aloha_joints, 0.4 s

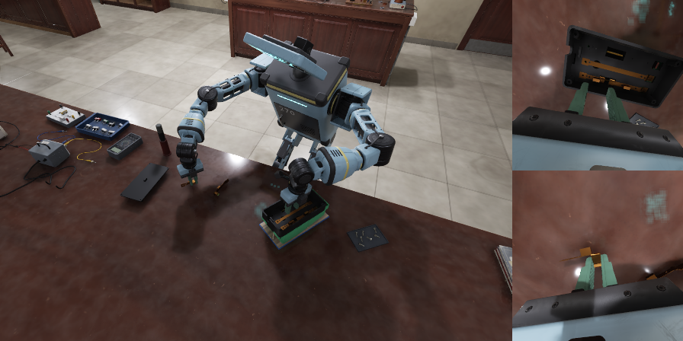R joints 116 22 -109 53 -80 72 -36, 657 -230 29, 0 0 -100, -91 41 0, 14. L joints 129 43 -100 81 -81 86 -69, 593 286 177, 1 -3 -100, -96 29 -2, 34. Torso joints 382. Base. Camera 1165 532 1009, -56 -41 -72, -61 79 1
[2.247, 0.746, -1.748, 1.418, -1.414, 1.503, -1.209, 0.31, 2.017, 0.386, -1.898, 0.925, -1.399, 1.262, -0.634, 0.13, 0.382, 0.000, 0.000, 0.000]

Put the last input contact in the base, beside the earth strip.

[2.271, 0.814, -1.691, 1.604, -1.374, 1.445, -0.957, 0.31, 2.106, 0.428, -1.861, 1.004, -1.359, 1.349, -0.533, 0.09, 0.382, 0.000, 0.000, 0.000]
